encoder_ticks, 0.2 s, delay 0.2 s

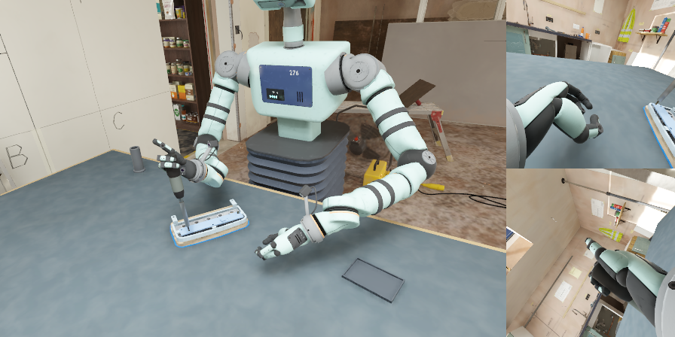R joints 34 13 -37 89 72 58 10, 593 -61 261, 67 54 51, 57 -81 11, 0, tips 60 77 66, 18 31 72, 4 22 60. L joints 29 44 -29 89 93 -34 36, 551 156 64, 1 -83 -55, -100 -1 -1, 6, tips 15 -26 90, 15 -53 92, 6 -37 62. Torso joints 229. Base. Camera 1032 457 549, -75 -49 -44, -52 85 -4
2436,2200,1631,3063,2864,2713,2160,0,60,77,66,18,31,72,4,22,60,2379,2553,1713,3066,3111,1661,2457,6,15,-26,90,15,-53,92,6,-37,62,229,0,0,2048

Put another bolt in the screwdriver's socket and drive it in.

2442,2194,1631,3059,2875,2760,2009,0,54,81,67,18,30,62,4,24,51,2378,2552,1713,3065,3109,1662,2456,6,15,-26,90,14,-53,92,6,-37,62,230,0,0,2048
